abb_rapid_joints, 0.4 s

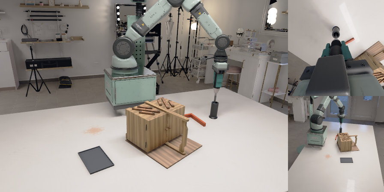R joints -66 40 -9 98 10 42 -16, 261 414 201, 1 2 -100, 93 -38 0, 35. Camera 1160 -374 549, -87 35 -35, 37 93 2
MoveAbsJ [-66.2,40.0,-9.3,97.8,9.9,41.6,-16.0], vmax, fine, tool0;
g_MoveTo 35.0;

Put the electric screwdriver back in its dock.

MoveAbsJ [-66.0,44.5,-9.2,98.4,11.7,36.6,-17.5], vmax, fine, tool0;
g_MoveTo 0.0;
